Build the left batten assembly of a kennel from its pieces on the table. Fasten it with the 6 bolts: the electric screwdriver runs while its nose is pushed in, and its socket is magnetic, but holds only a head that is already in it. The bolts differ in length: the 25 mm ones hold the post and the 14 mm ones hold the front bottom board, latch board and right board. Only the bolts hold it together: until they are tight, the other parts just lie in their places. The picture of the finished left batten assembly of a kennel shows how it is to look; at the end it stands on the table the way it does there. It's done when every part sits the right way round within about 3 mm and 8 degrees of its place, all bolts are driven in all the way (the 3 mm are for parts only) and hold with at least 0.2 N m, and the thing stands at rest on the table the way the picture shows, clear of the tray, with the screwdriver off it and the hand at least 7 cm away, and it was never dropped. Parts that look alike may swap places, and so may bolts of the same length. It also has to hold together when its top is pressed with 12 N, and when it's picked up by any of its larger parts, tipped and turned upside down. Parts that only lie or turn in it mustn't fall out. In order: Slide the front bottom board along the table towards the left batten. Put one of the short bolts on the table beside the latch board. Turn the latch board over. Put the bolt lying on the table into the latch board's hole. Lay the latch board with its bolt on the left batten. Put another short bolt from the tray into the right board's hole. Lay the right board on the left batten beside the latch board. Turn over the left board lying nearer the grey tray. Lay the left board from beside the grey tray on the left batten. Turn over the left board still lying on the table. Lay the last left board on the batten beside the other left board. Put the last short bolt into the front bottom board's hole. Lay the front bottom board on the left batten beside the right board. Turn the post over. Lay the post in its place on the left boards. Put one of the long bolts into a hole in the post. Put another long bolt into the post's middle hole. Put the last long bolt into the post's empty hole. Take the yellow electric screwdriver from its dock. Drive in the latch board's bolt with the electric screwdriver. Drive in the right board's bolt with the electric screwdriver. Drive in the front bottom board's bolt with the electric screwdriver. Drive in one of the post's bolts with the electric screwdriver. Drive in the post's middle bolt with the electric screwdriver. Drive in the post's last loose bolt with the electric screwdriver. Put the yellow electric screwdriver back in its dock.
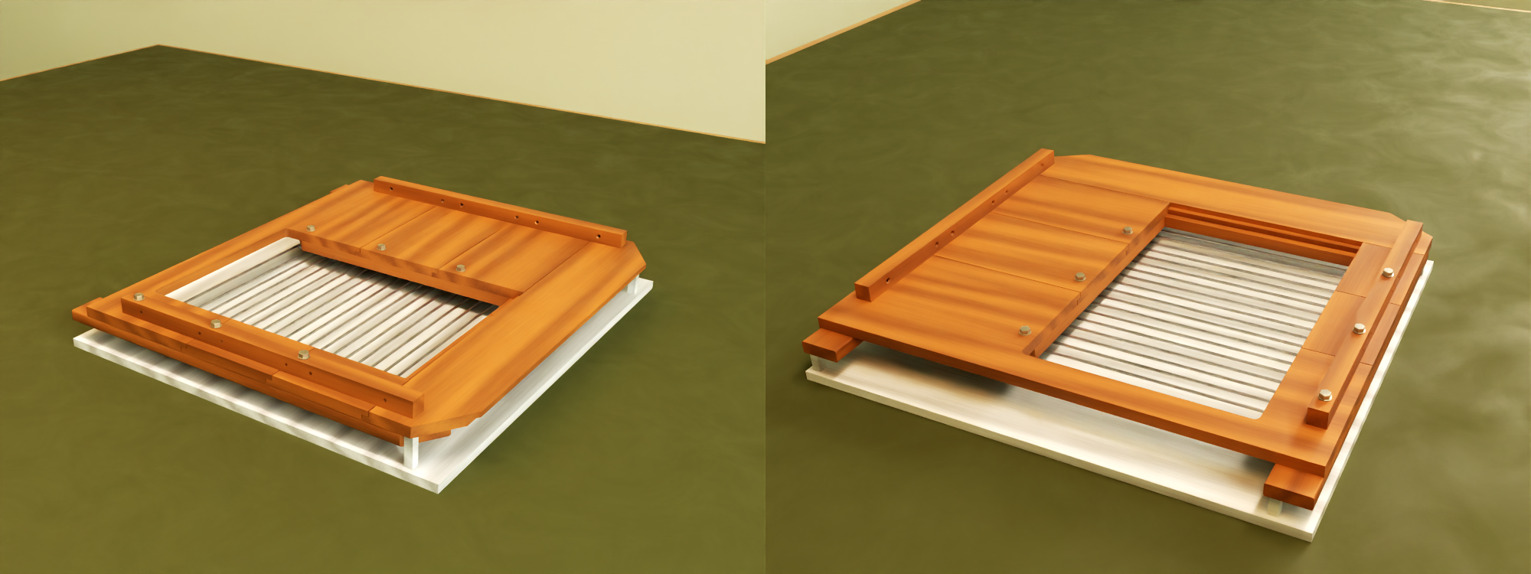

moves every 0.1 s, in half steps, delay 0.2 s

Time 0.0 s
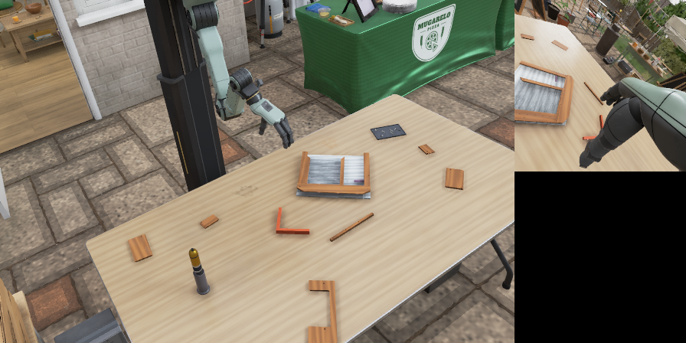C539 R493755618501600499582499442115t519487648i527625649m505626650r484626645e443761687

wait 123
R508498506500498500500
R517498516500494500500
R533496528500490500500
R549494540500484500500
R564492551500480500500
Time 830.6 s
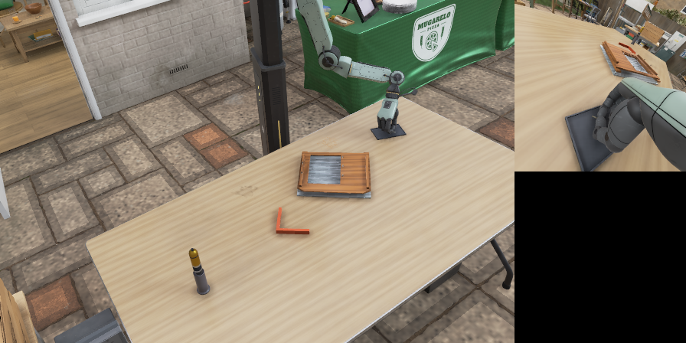C539 R635831716511598487436497423000t522547628i525563631m508552585r486549575e565753773

R488490510
Rr500499501
hold
Rm500500501
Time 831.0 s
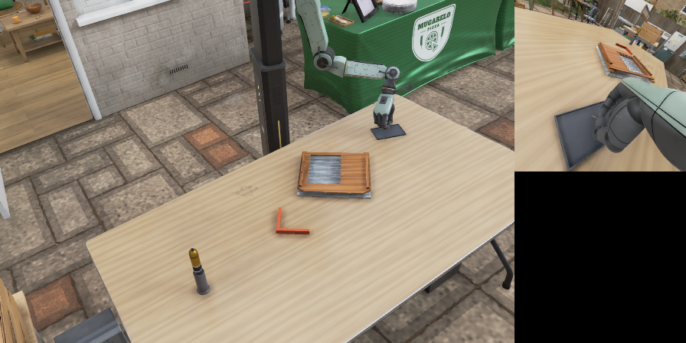C539 R630826720512598487436497423000t522547628i525563631m508552585r486549576e559754775

hold
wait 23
Rt501501500
hold
hold
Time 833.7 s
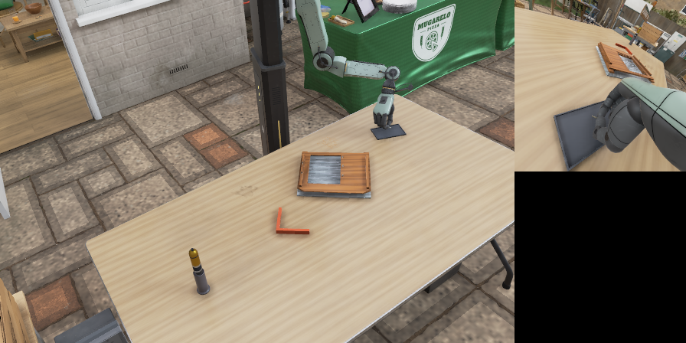C539 R630826720511598487436497423000t522547628i525563631m508552586r486548577e559754775

hold
hold
hold
hold
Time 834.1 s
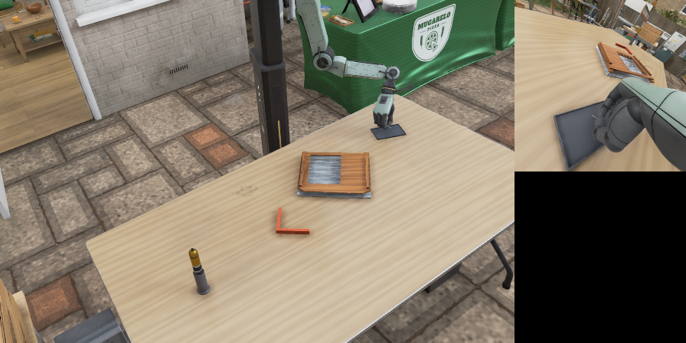C539 R630826720511598487436497423000t523547629i525563631m508552586r486548577e559754775

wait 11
R501496502
R501488502
R498478501
R495468497501498502500
R485458492503498503500t500501499
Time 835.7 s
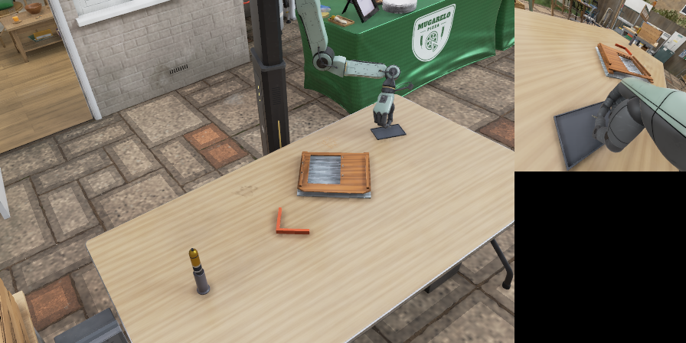C539 R630824720511598487436497423000t523547629i525563631m508552586r486548577e559754775

R471456485506496507500
R454460476510492512500
R435466468515488517500
R421472462516486520500
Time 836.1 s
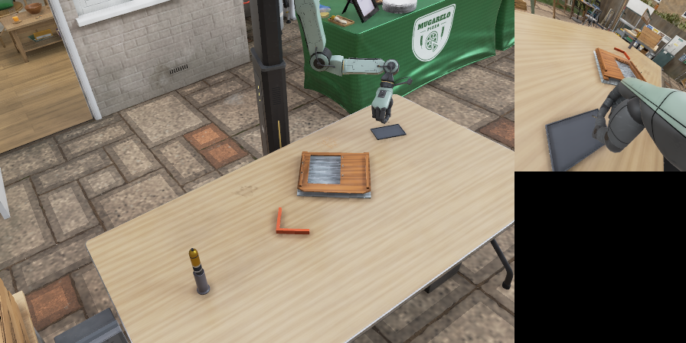C539 R625815717508599491439497421000t523547628i525563631m508552586r486548577e555755775

R413478458517484522500
R412482458517484524500
R412486458515484525500
R412488458515484525500
